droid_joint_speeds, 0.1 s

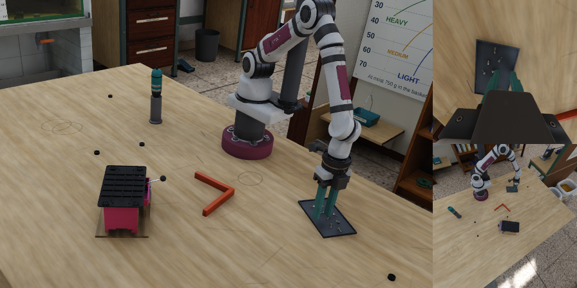R joints -72 42 104 -10 38 -7, 128 382 32, 0 0 -100, 93 -36 0, 24. Camera 973 785 699, -63 -60 -49, -72 68 9

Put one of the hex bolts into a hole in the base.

[-0.06, -0.18, 0.23, 0.00, -0.10, -0.10, 0.70]
